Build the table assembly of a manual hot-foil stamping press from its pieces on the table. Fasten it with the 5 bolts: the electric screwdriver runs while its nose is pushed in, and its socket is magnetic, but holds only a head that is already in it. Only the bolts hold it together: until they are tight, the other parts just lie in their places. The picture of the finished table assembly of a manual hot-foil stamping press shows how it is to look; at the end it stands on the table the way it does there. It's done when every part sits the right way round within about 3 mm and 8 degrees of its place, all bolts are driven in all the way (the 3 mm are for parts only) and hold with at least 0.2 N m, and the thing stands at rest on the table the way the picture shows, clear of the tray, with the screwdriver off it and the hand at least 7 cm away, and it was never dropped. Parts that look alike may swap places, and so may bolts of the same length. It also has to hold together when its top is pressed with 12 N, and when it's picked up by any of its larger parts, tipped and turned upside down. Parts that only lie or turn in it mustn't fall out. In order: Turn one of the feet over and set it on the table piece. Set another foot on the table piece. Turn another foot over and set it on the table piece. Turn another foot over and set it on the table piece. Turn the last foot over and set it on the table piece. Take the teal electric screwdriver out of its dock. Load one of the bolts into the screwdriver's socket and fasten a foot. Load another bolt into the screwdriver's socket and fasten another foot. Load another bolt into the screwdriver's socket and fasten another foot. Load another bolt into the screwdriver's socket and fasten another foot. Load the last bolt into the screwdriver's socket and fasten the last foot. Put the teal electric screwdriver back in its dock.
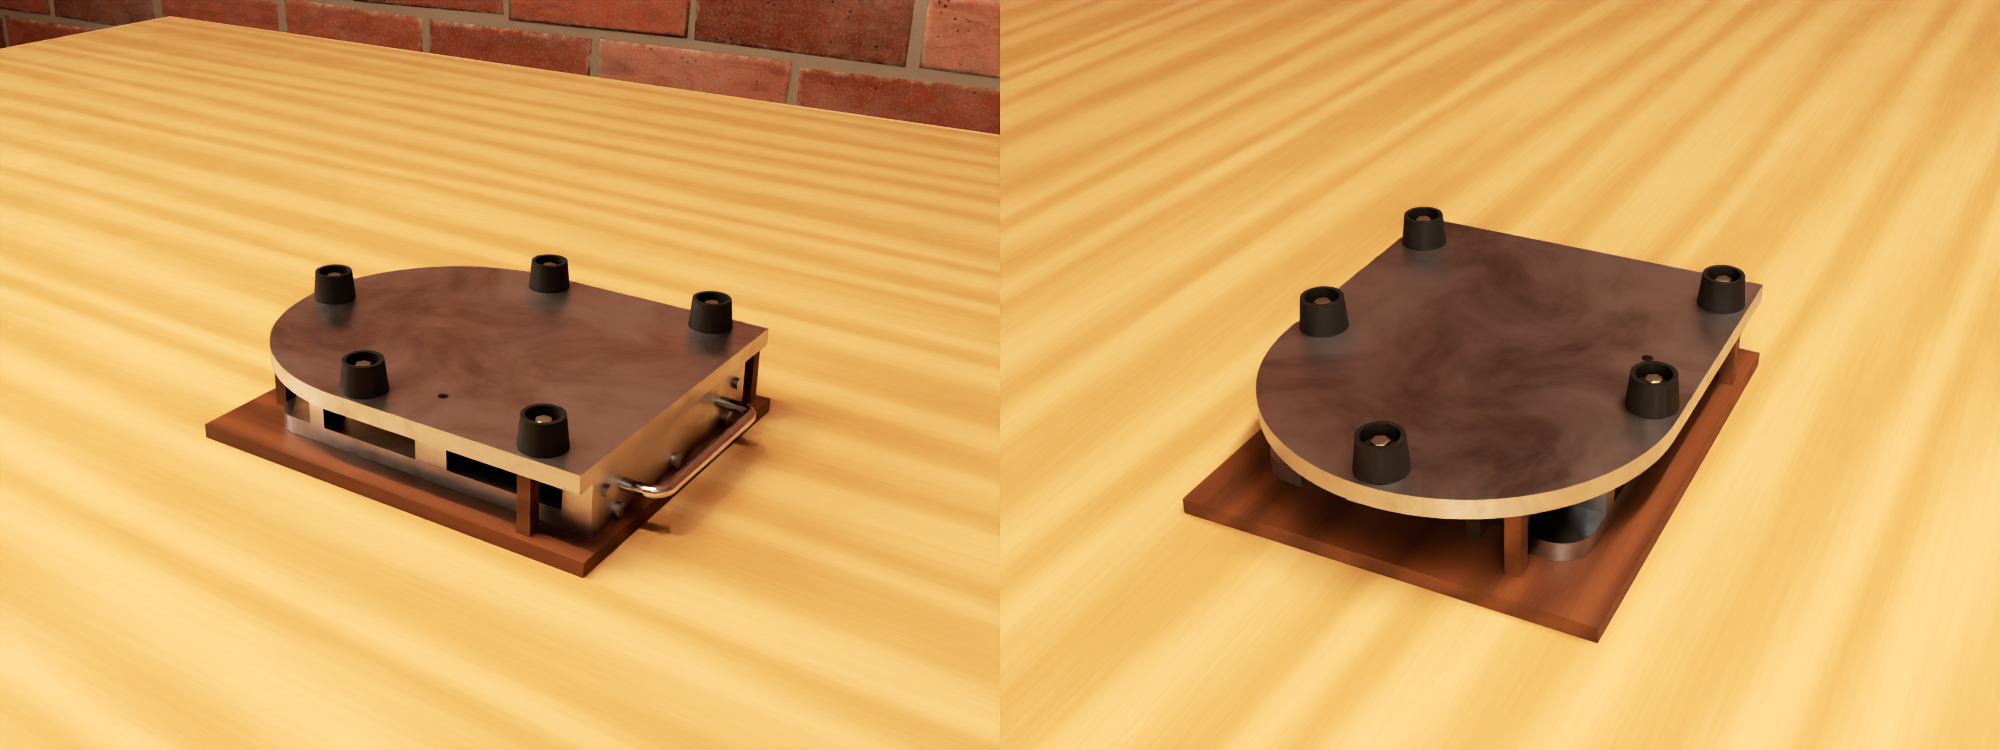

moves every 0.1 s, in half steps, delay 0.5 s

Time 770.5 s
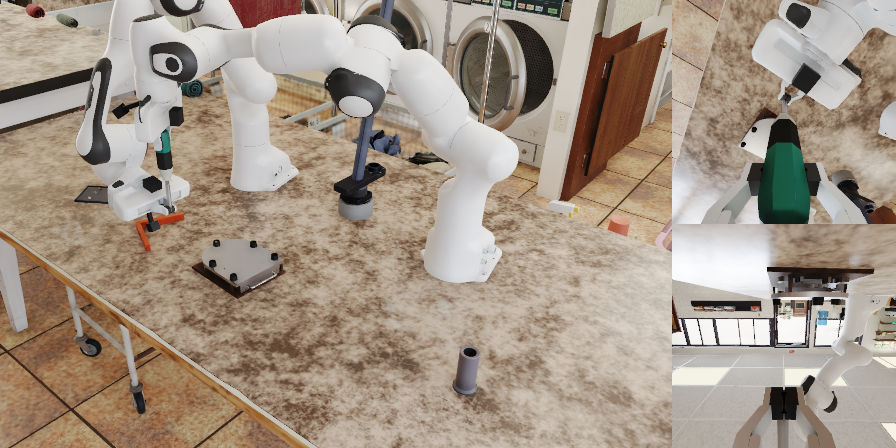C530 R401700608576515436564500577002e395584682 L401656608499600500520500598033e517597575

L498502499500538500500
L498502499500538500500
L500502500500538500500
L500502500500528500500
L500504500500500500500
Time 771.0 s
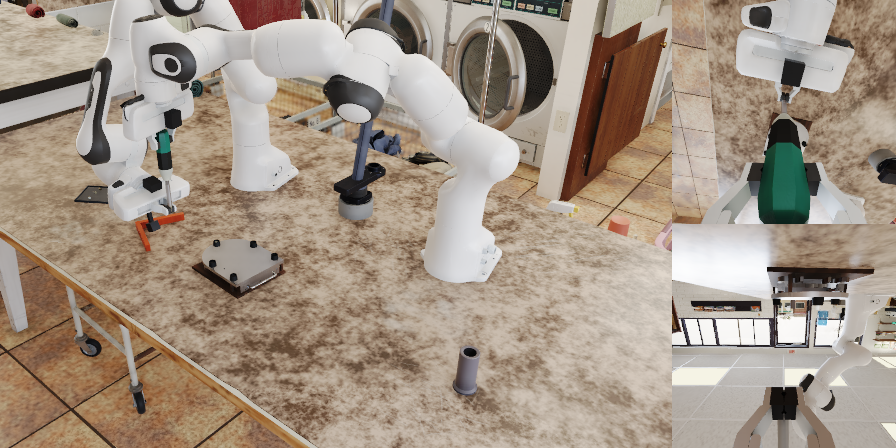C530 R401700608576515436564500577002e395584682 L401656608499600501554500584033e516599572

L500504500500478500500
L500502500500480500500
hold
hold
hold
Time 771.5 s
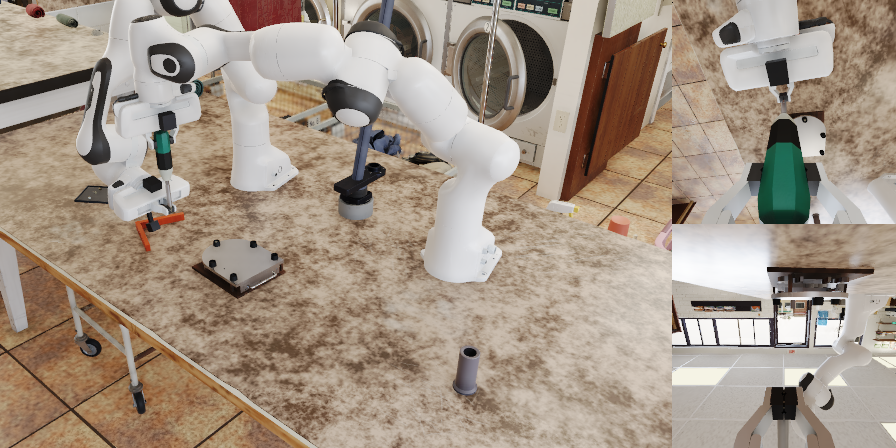C530 R401700608576515436564500577001e395584682 L401656608500600501577500564033e516599572

hold
hold
hold
hold
hold
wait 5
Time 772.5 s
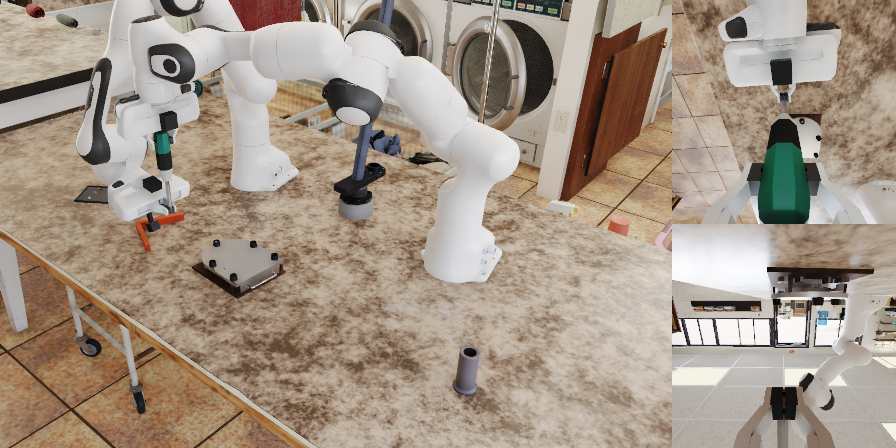C530 R401700608576515437564500577001e395584682 L401656608499600501570500572033e516599572

hold
hold
hold
hold
hold
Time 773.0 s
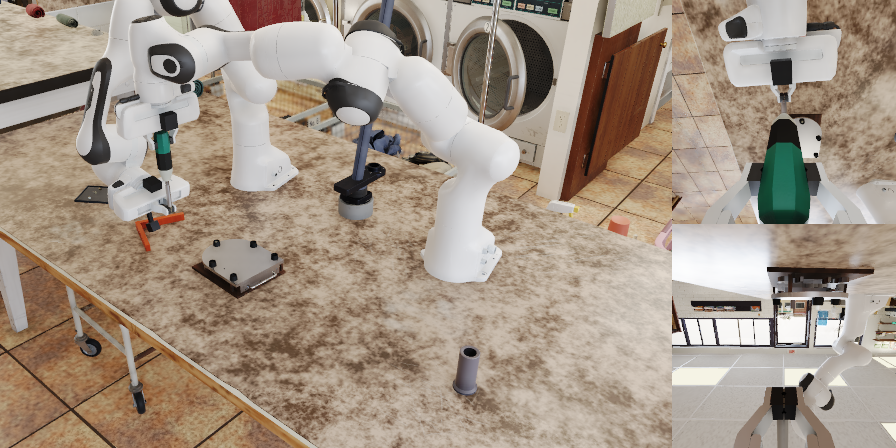C530 R401700608576515437564500577001e395584682 L401656608499600501569500572033e516599572

hold
L500500500
L500496500
L500494500
hold
R500500500 L502496501
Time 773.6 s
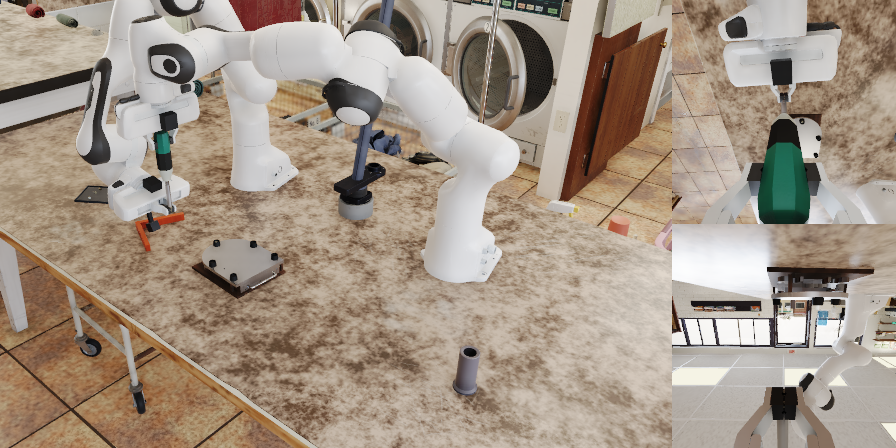C530 R401700608576515437564500577001e395584682 L401656608500600501569500572033e516599572

L502498501
L502500501500492500500
L500502500500478500500
L500502500500466500500e500500500
L500500500500462500500
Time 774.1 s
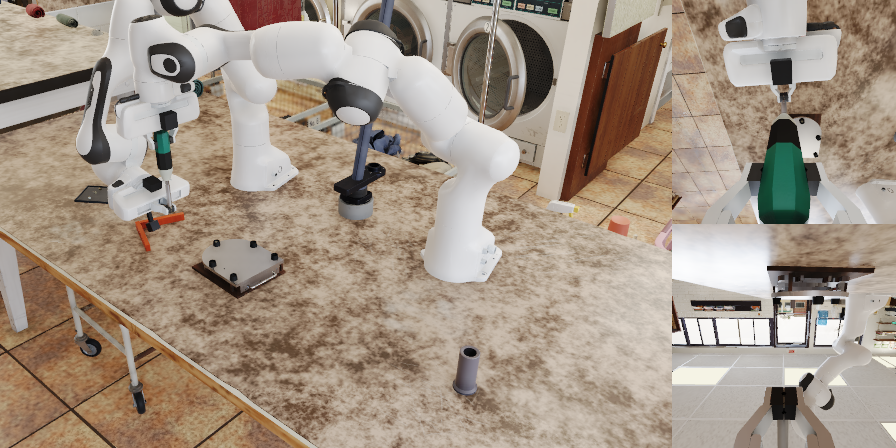C530 R401700608576515436564500577001e395584682 L401656608500600501569500572033e516599572

L500500500500462500500
L500498500500462500500
L500500500500462500500
L500500500500462500500
L502500501500462500500
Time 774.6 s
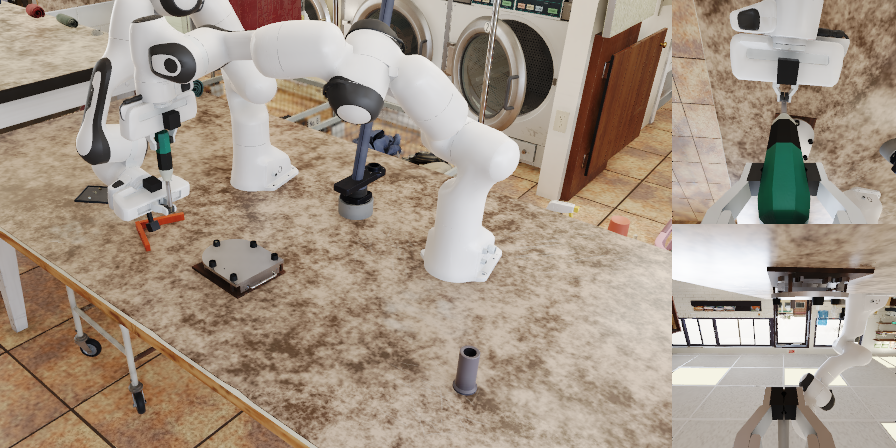C530 R401700608576515437564500577002e395584682 L401656608499600501555500584033e516598572

L502500501500462500500
L500500500500462500500
L500500500500462500500
L500496500500464500500
L500496500500464500500e501498503
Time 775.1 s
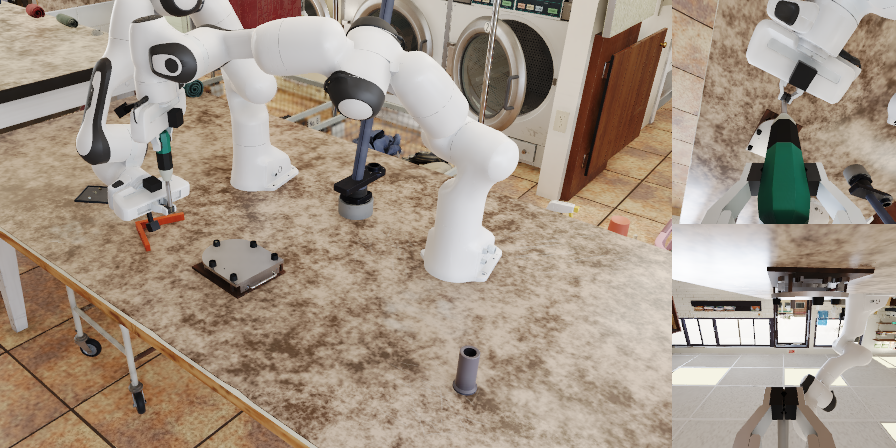C530 R401700608576515436564500577002e395584682 L401656608499600501517500599033e517597574

L502496501500462500500
L502496501500462500500
L502496501498462499500
L499498502498462499500
L500498500500462500500
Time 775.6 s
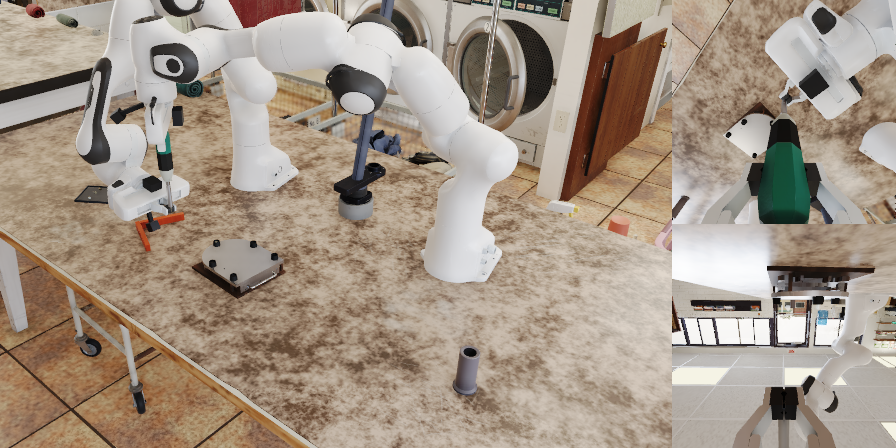C530 R401700608576515437564500577002e395584682 L401657608500600500481500598033e517596576

L501498498500462500500
L500498500
L499500502498508499500
L498500499500522500500
L499498497501514498500
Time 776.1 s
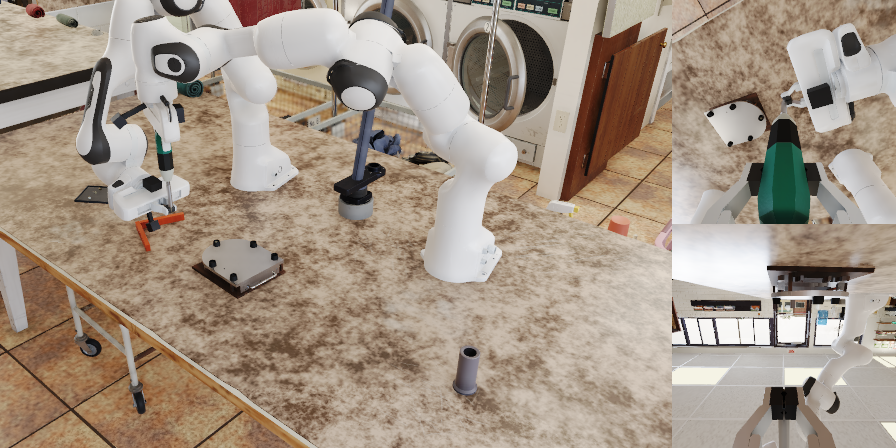C530 R401700608576515437564500577002e395584682 L402657608499600500447500585033e518594578

hold
hold
hold
hold
hold
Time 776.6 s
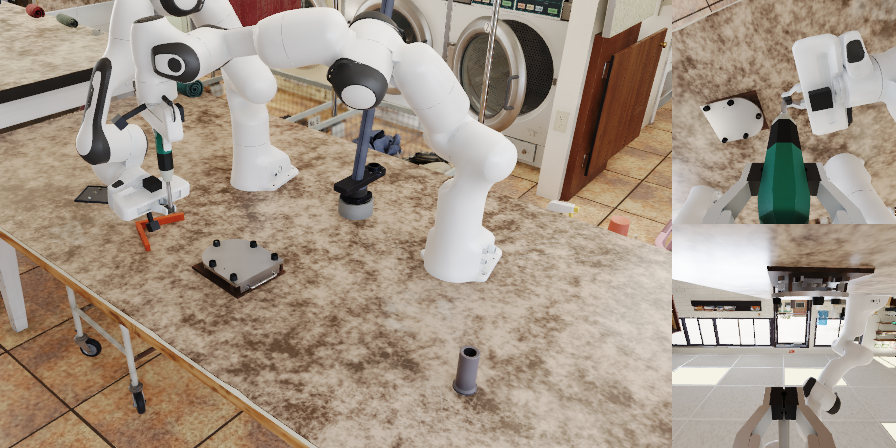C530 R401700608576515436564500577002e395584682 L401657608499600500447500585033e518594578

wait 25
R500500500500500500520
hold
hold
hold
hold
hold
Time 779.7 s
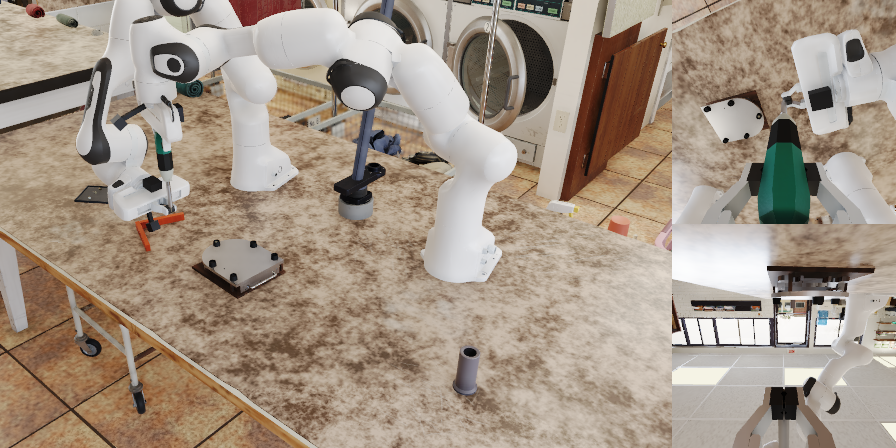C530 R401700608576515436564500577003e395584682 L401657608500600500447500585033e517595578

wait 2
R497500501 L503498499
R490500506 L511496492
R479500516 L521496479e523482480
R463502531501500503500 L539502461
R450506545506500505503 L555512446
R440510556515500514500 L566518436
R437512558521500521500 L570526427
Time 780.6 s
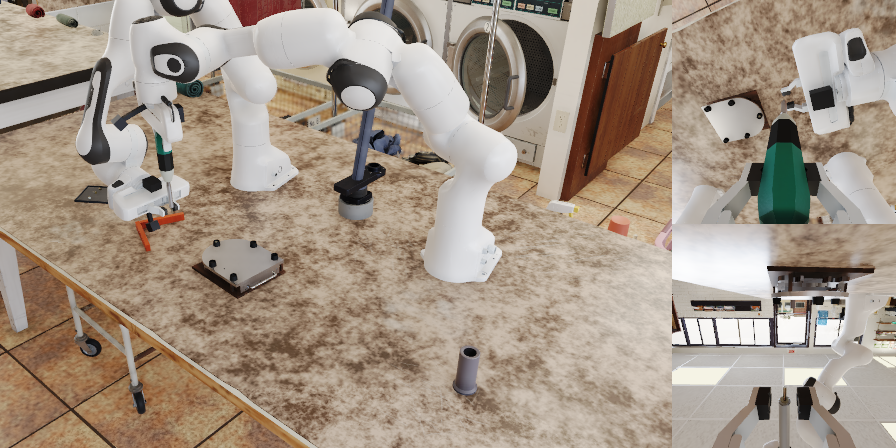C530 R401700608576515437564500577022e395584682 L402657607500600500447500585033e518594578

R436512556525500526494 L575530423
R437514554527502526500 L574532424e562464490
R438514550527502526500 L563538437
R439518548527502526500 L547544452
R441518549527502526500 L526538475
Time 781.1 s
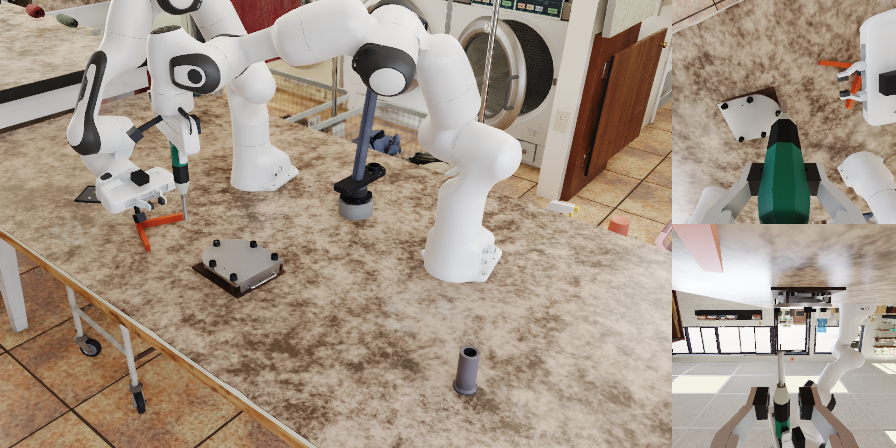C530 R389702619574525438564499577025e394583686 L415660595499600500447500585033e529586572

R442516552526502528500 L510526489
R440516551526502528500
R438516550526502528497 L499502502
R439516553526502528507
R442514552526504528500 L500498500
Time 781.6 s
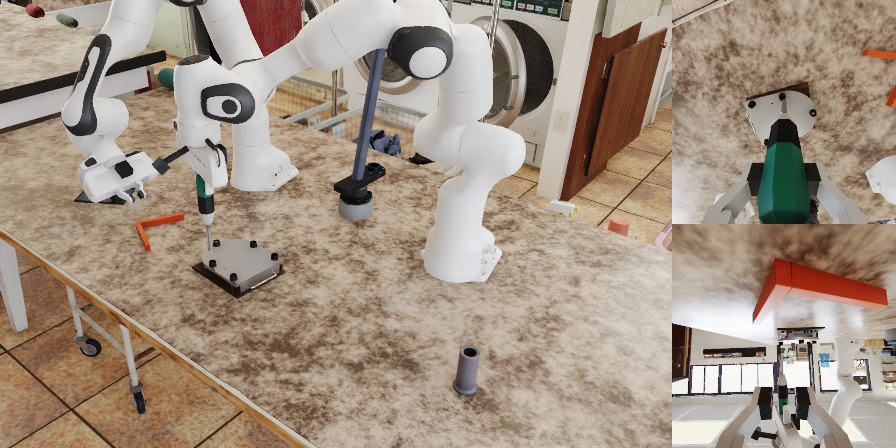C530 R371706635562558448567496574019e400578691 L431672578500600500447500585033e542578569

R442514552526504528500
R440514551526504528500
R440514551526504528500
R440514551526504528503
R438514550526504530500
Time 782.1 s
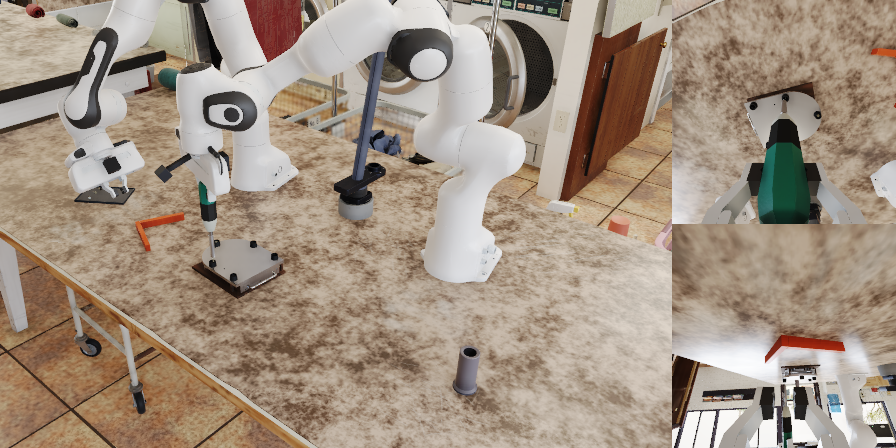C530 R355710649544582463570495571016e403576692 L431673578500600500447500585033e542578569

R436516549526504530495
R435518553526504530500
R435520553523502526500
R441526549517502519500
R454530540511502514500
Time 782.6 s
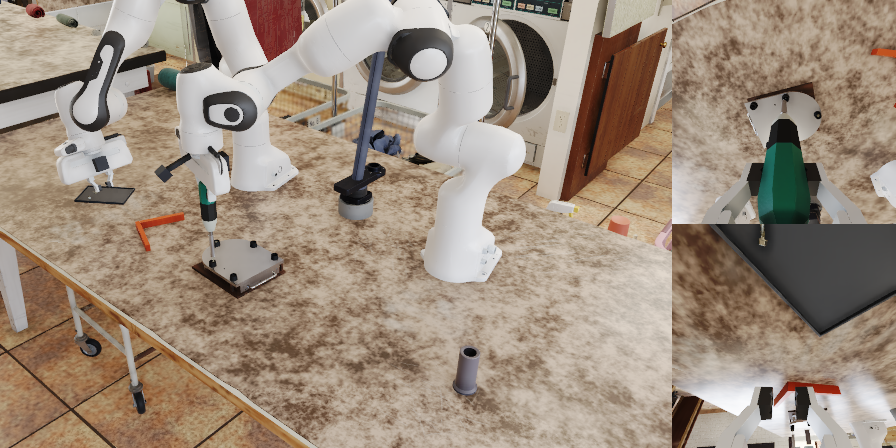C530 R338714663521596482574497568019e402576691 L431673578500600500447500585033e542578569

R474532525
R489528510
R496518503
R500506500e493502505
hold
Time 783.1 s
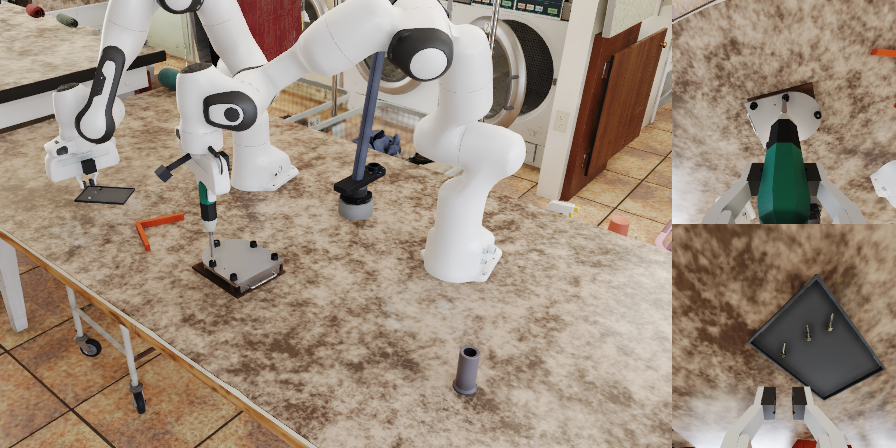C530 R323720676501600499576500565014e396582687 L431673578500600500447500585033e542578569

hold
R500500500
hold
hold
hold
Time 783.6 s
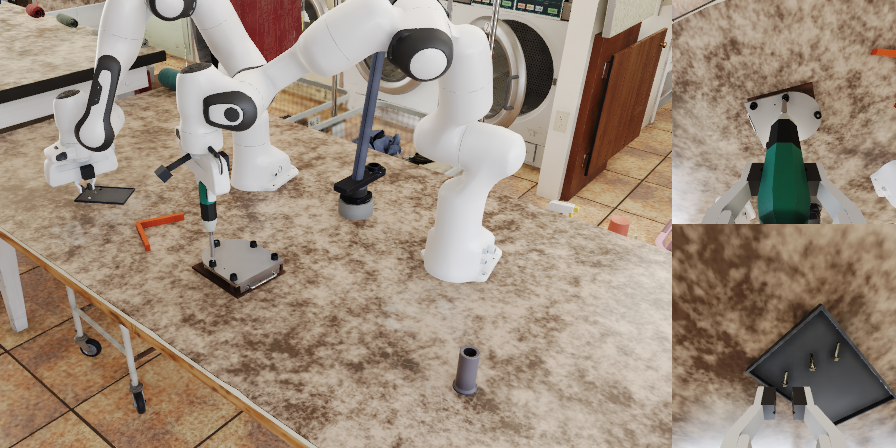C530 R321724678500600500576500565014e392584687 L431673578500600500447500585033e542578569

hold
hold
hold
hold
hold
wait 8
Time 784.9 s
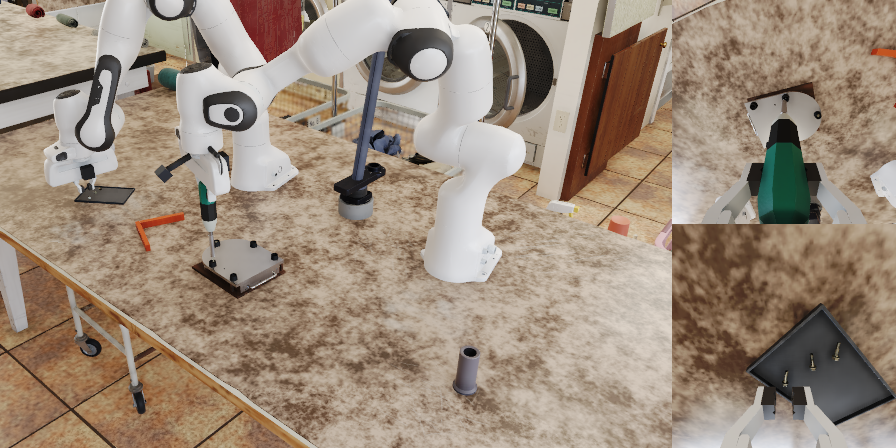C530 R321724678500600500576500565014e392584687 L431673578500600500447500585033e542578569

hold
hold
hold
hold
hold
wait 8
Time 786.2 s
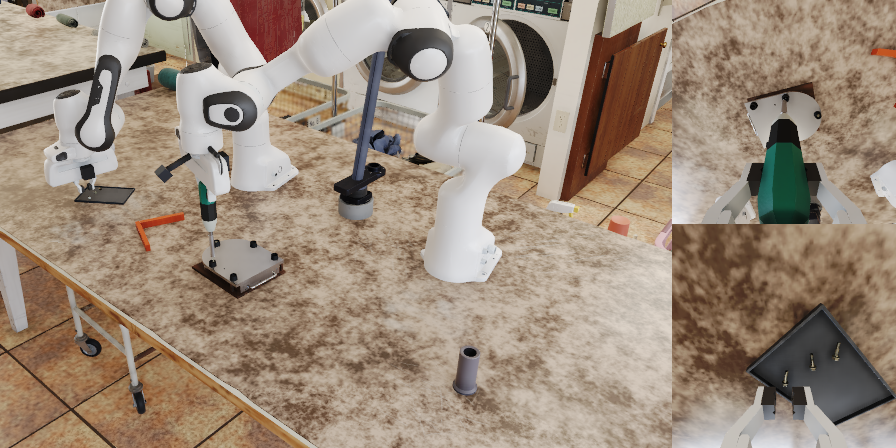C530 R321724678500600500576500565014e392584687 L431673578500600500447500585033e542578569

hold
hold
hold
hold
hold
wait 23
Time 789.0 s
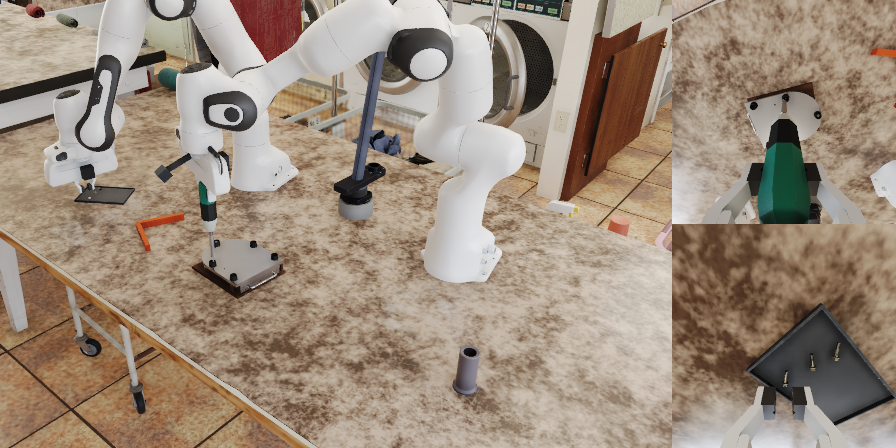C530 R321724678500600500576500565014e392584687 L431673578500600500447500585033e542578569

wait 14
R500502500500500500503
R501510503
R501518503
R503524504500500500495
R501524503
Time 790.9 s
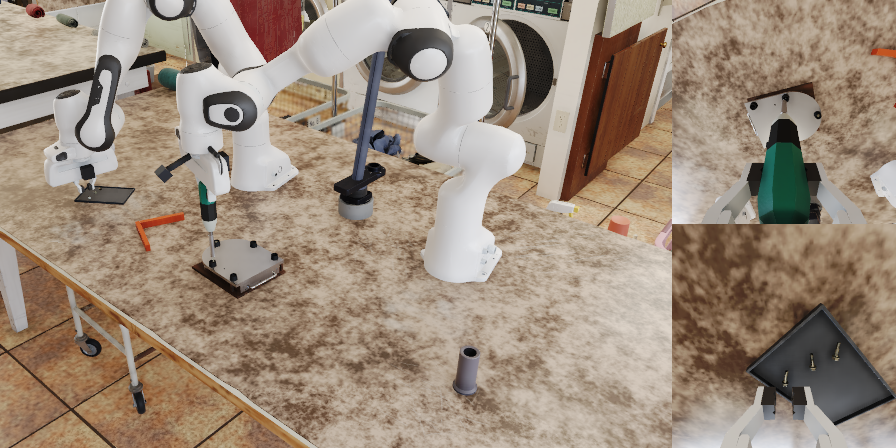C530 R321724678500600500576500565014e392584687 L431673578500600500447500585033e542578569

R499518502
R500510500
hold
hold
hold
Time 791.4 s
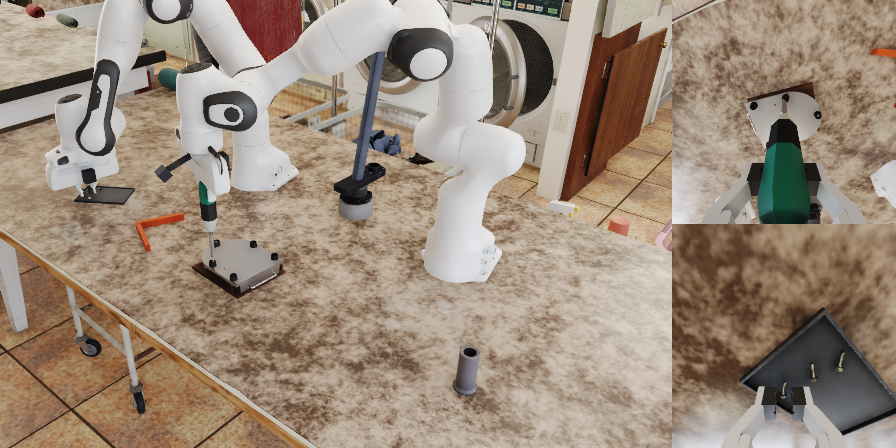C530 R321728679500600500576500565012e389587687 L431673578500600500447500585033e542578569

hold
hold
hold
hold
hold
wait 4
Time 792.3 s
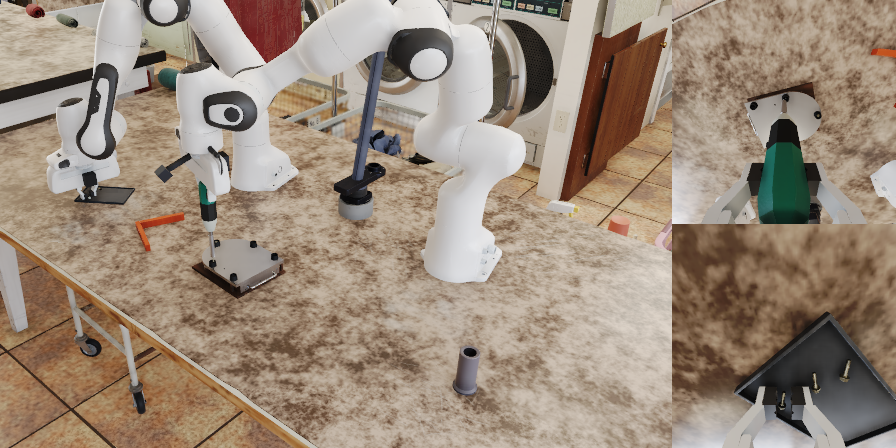C530 R321729679500600500576500565012e388588686 L431673578500600500447500585033e542578569

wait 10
R498498499
hold
hold
hold
hold
hold
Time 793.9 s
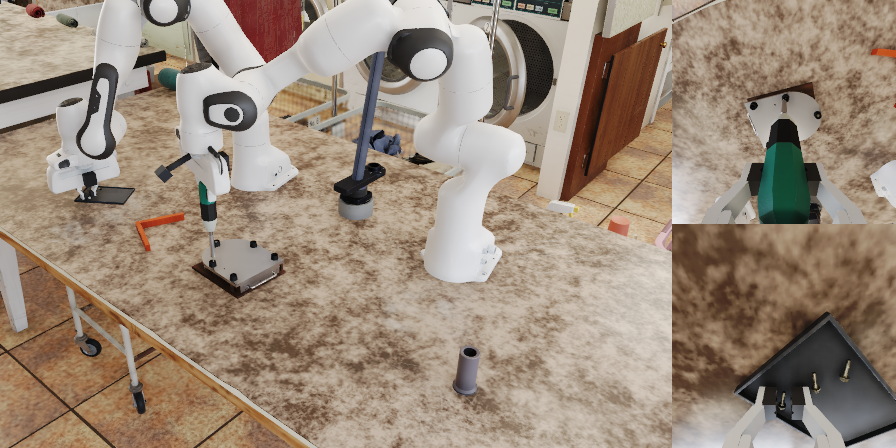C530 R321729678500600500576500565012e388588686 L431673578500600500447500585033e542578569

hold
hold
hold
hold
hold
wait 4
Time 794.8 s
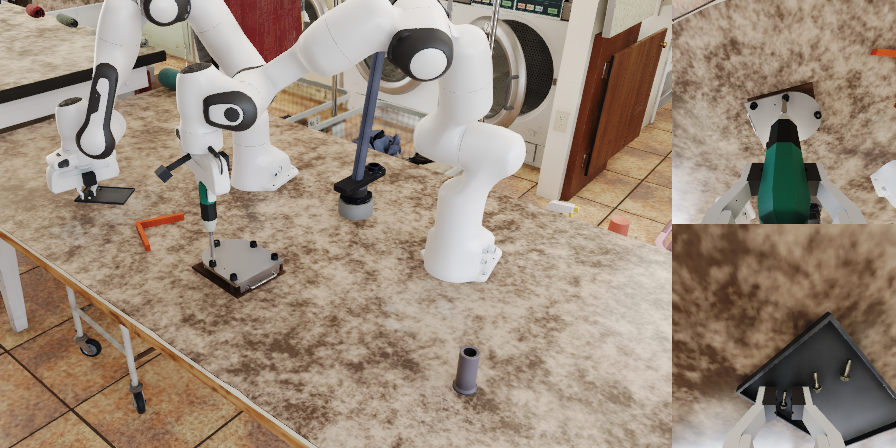C530 R321729678500600500576500565012e388588686 L431673578500600500447500585033e542578569

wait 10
R501500498
hold
hold
hold
hold
hold
hold
hold
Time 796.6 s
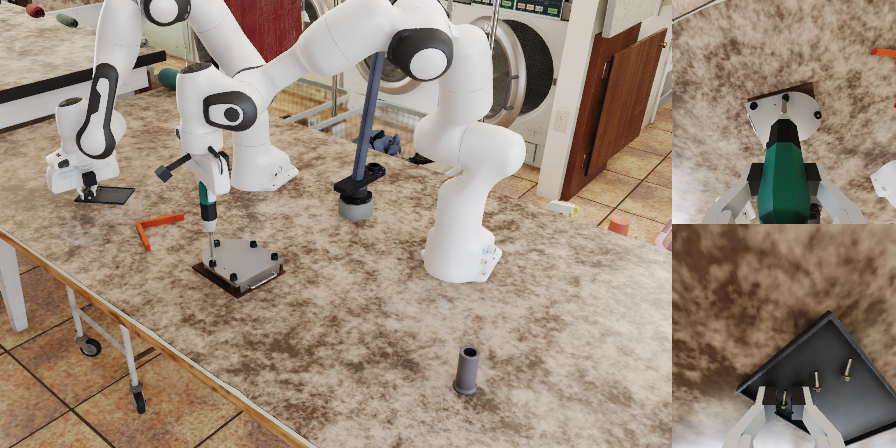C530 R321729678500600500576500565012e388588686 L431673578500600500447500585033e542578569

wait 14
R500498500
hold
R500498500
hold
hold
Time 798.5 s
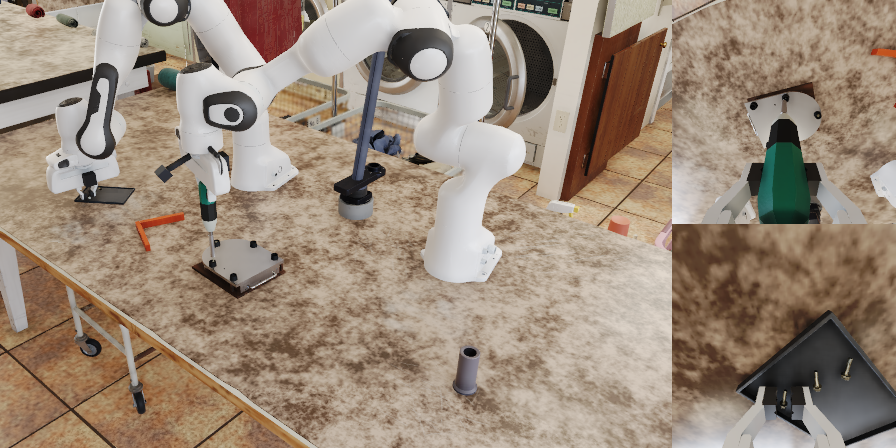C530 R321729678500600500576500565012e388588686 L431673578500600500447500585033e542578569

hold
hold
hold
hold
hold
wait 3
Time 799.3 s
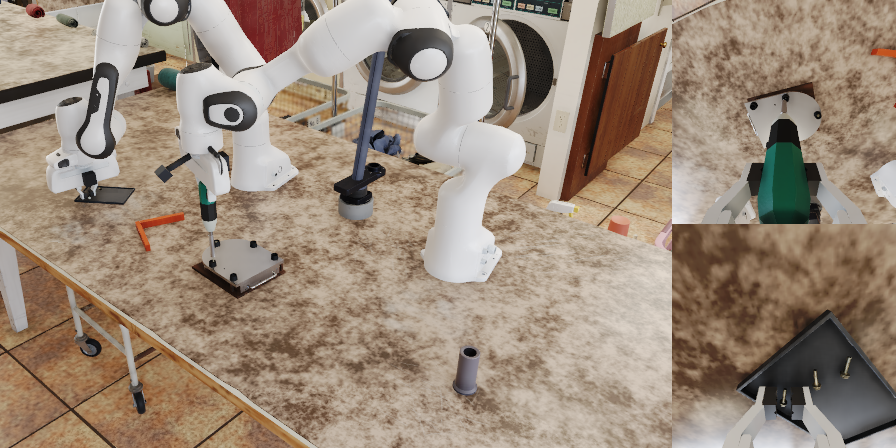C530 R321729678500600500576500565012e389587686 L431673578500600500447500585033e542578569

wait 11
R500500500500500500497
R500500500500500500509
R500500500500500500497
hold
R500500500500500500497
R500500500500500500497
hold
R500500500500500500497
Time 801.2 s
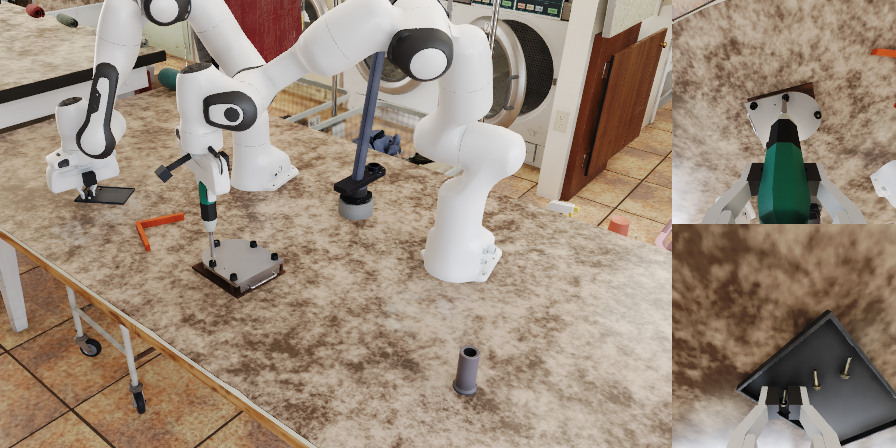C530 R321729678500600500576500565010e389587686 L431673578500600500447500585033e542578569

hold
hold
hold
hold
R500500500500500500509
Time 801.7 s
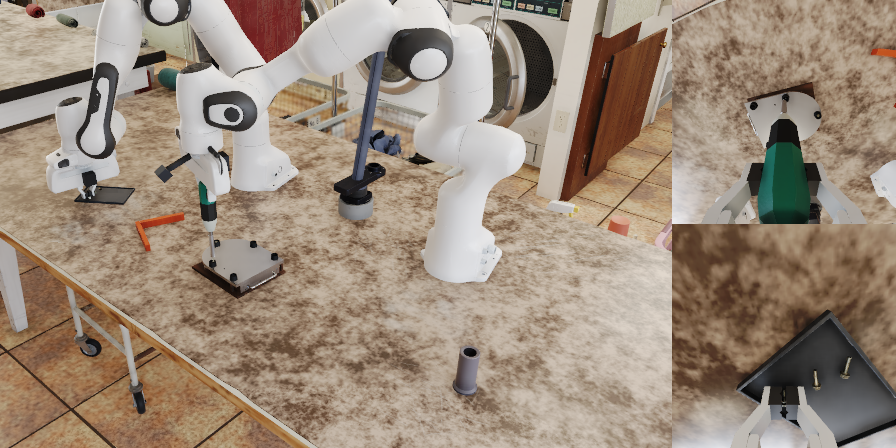C530 R321729678500600500576500565002e389587686 L431673578500600500447500585033e542578569

hold
R500500500500500500509
R500496500
R498494499
R498494499
hold
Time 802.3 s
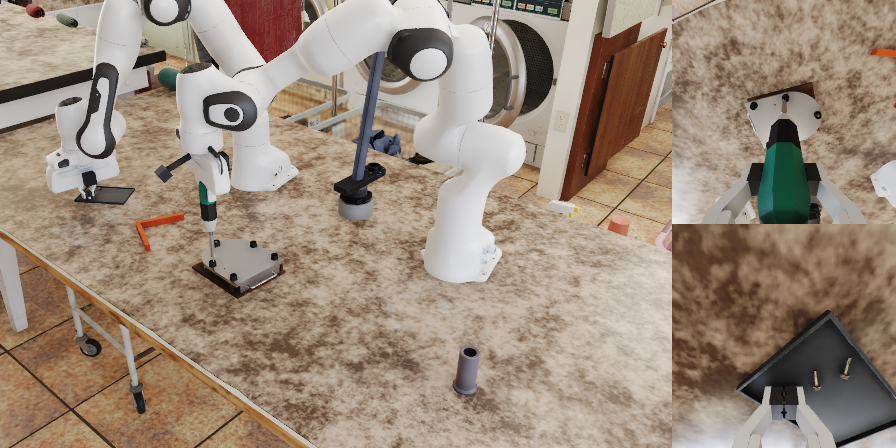C530 R321729678500600500576500565002e389587686 L431673578500600500447500585033e542578569

R500498500500500500509
hold
hold
R500500500500500500490
hold
R500500500500500500514
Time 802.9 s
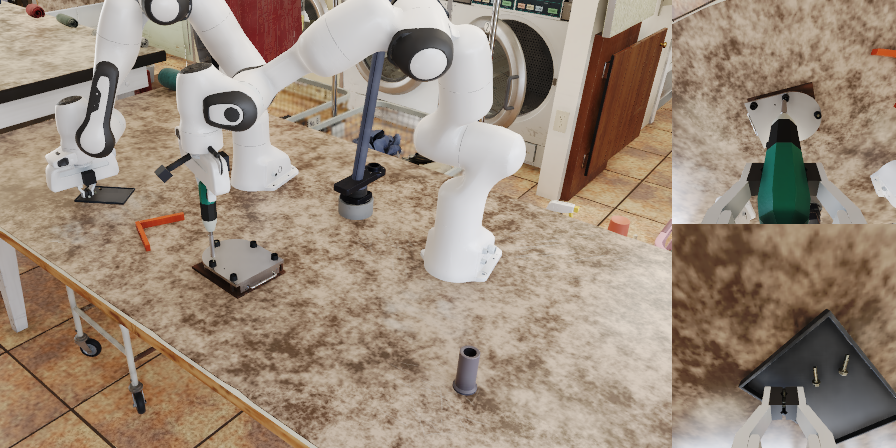C530 R321728678500600500576500565003e389587686 L431673578500600500447500585033e542578569

R500500500500500500509
hold
hold
hold
R500496500
R500488500
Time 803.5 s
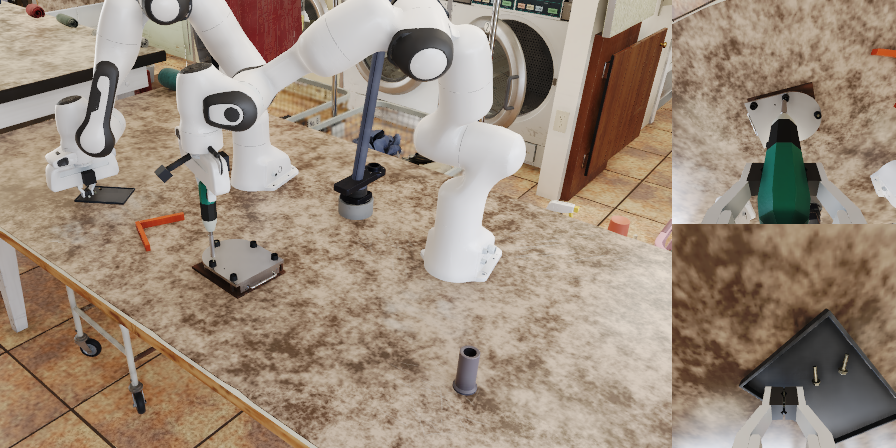C530 R321728678500600500576500565010e389587686 L431673578500600500447500585033e542578569

R500480500
R502478501
R502484501
R502494501
hold
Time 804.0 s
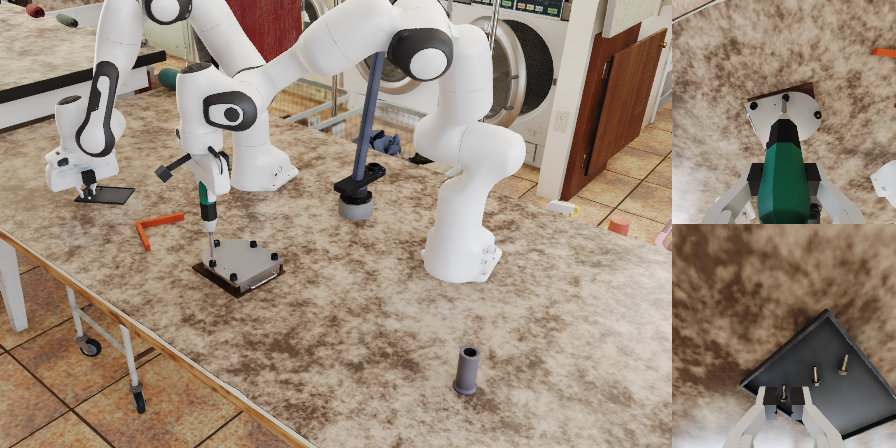C530 R321727678500600500576500565011e390586687 L431673578500600500447500585033e542578569

hold
hold
hold
hold
hold
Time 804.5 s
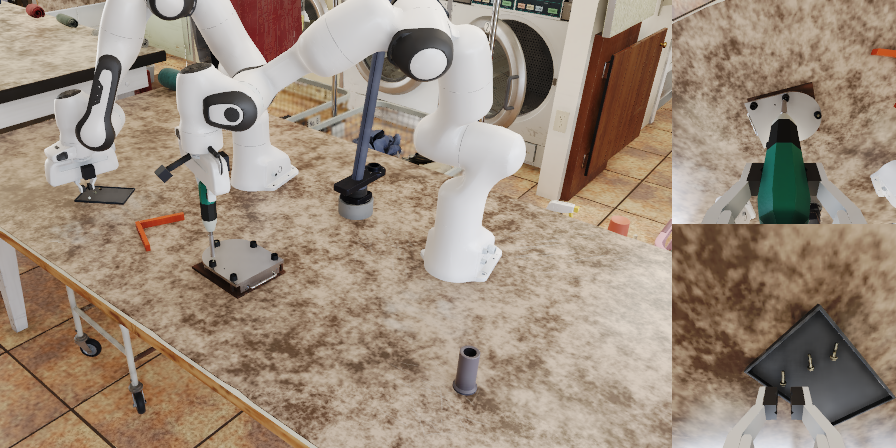C530 R322724678500600500576500565011e392584687 L431673578500600500447500585033e542578569

hold
hold
hold
hold
hold
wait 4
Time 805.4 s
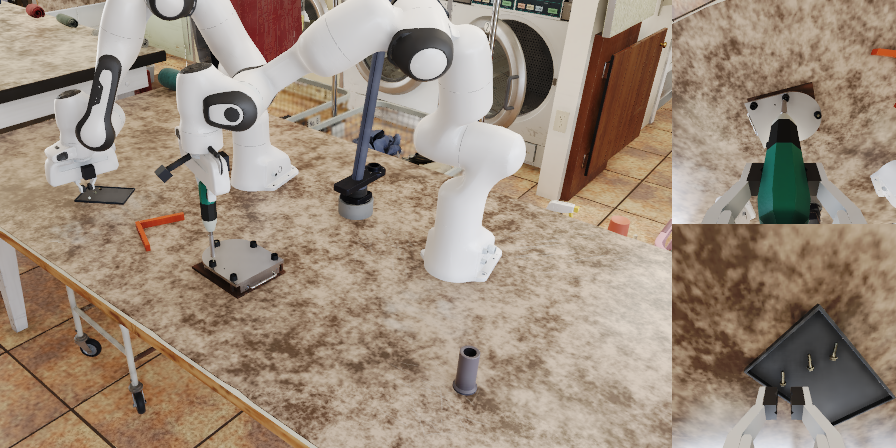C530 R321724678500600500576500565011e392584687 L431673578500600500447500585033e542578569

hold
hold
hold
hold
hold
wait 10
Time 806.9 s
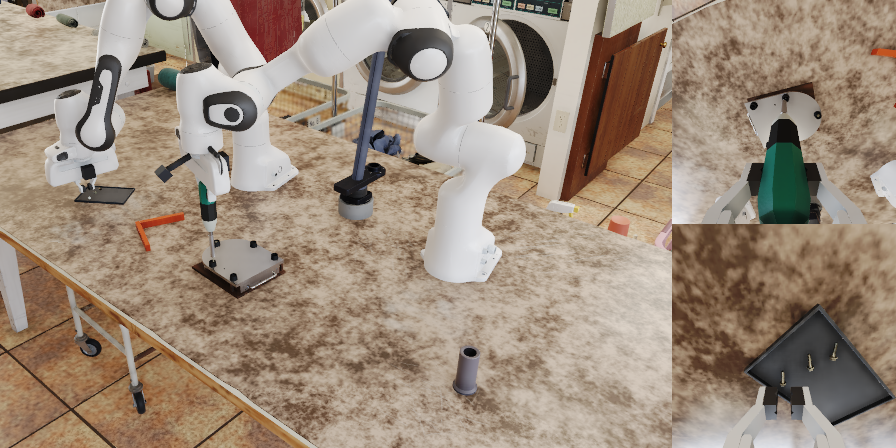C530 R321724678500600500576500565011e392584687 L431673578500600500447500585033e542578569

hold
hold
hold
hold
hold
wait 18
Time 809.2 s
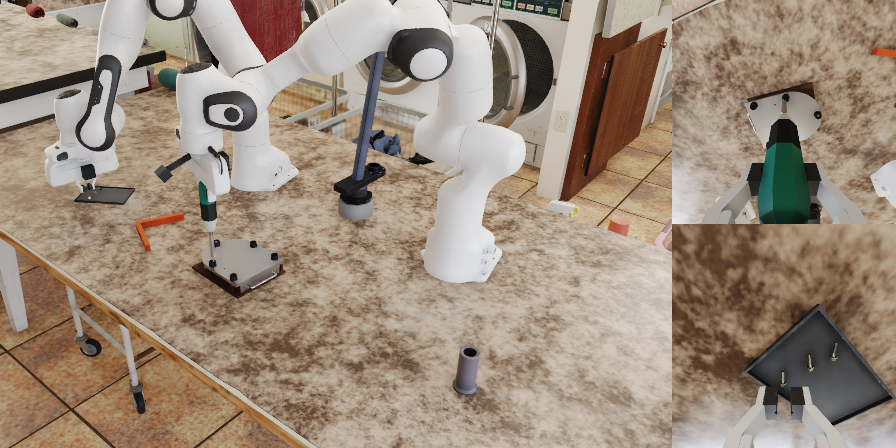C530 R321724678500600500576500565011e392584687 L431673578500600500447500585033e542578569

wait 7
R500500500500500500503
R500506500
R500516500
R500524500
R498524499500498500495
R498518499
R498510499
hold
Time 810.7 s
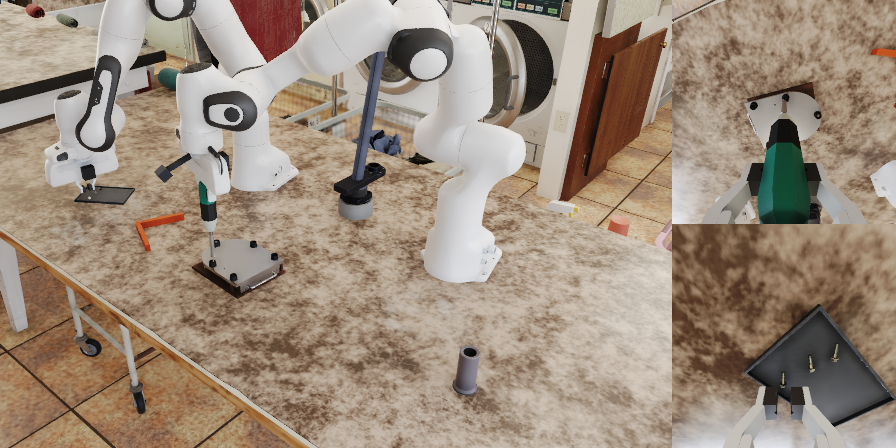C530 R321725678500600500576500565014e391585687 L431673578500600500447500585033e542578569

hold
hold
hold
hold
hold
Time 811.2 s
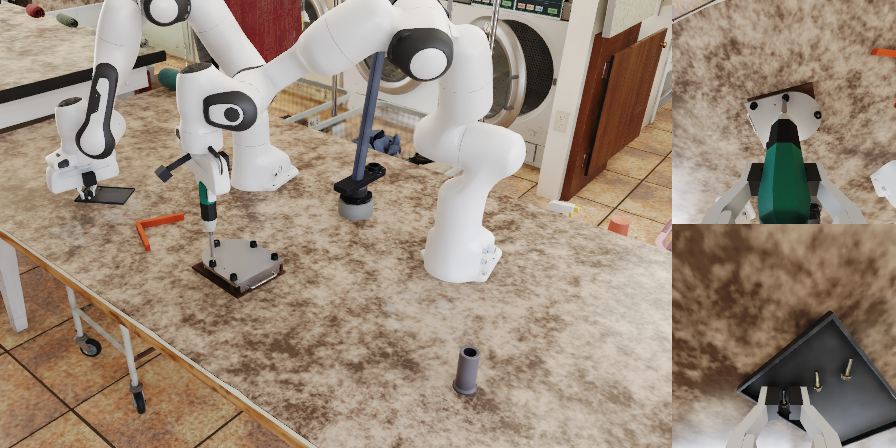C530 R321729678500600500575500566008e388588686 L431673578500600500447500585033e542578569

hold
hold
hold
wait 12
R500500500500500500497
hold
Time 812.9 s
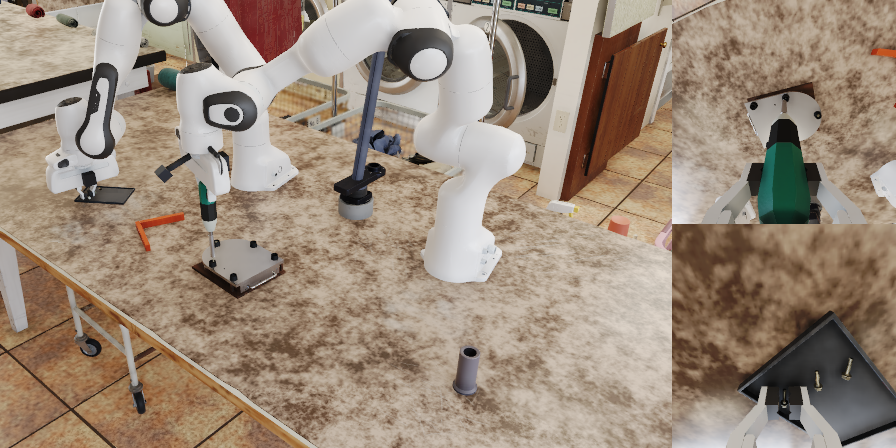C530 R321729678500600500575500566008e389587686 L431673578500600500447500585033e542578569

hold
hold
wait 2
R500500500500500500496
hold
hold
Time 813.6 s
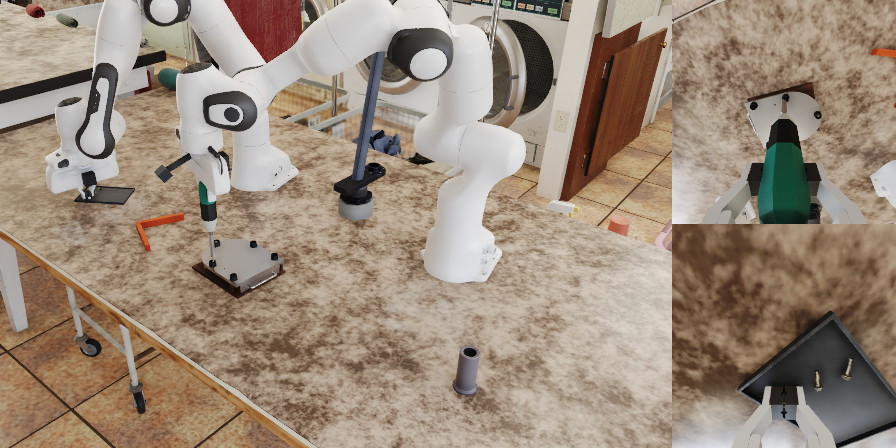C530 R321729678500600500575500566002e389587686 L431673578500600500447500585033e542578569

R500500500500500500509
hold
R500498500
R500494500500500500509
R500494500
